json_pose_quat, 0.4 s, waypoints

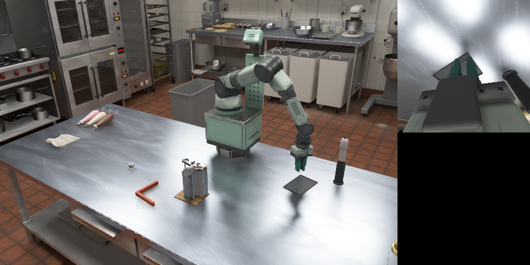R 71 425 51, 1 0 -100, -80 60 -1, 17. Camera 1507 891 947, -72 -54 -43, -59 81 -4
{"arm": {"position": [0.071, 0.425, 0.051], "rotation": [0.002, -0.447, 0.894, -0.003], "gripper": 0.017}}

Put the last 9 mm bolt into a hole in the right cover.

{"arm": {"position": [0.090, 0.444, 0.015]}}
